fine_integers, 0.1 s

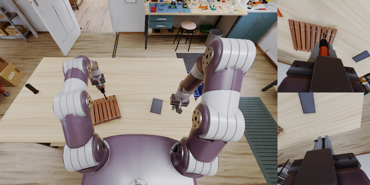R 351 -220 1054, -1 1 -100, -11 -99 -1, 12. L 546 307 987, -1 0 -100, 34 -94 -1, 31. Base. Camera 15 2 1731, 55 1 -83, 2 -100 0
35109,-22049,105370,-31304,1771,105,1186,54649,30659,98690,-30916,-5380,215,3081,0,0,0

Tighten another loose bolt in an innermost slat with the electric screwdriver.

35079,-22070,105374,-31299,1770,114,1186,54359,30582,98285,-30909,-5379,230,0,11,13,2
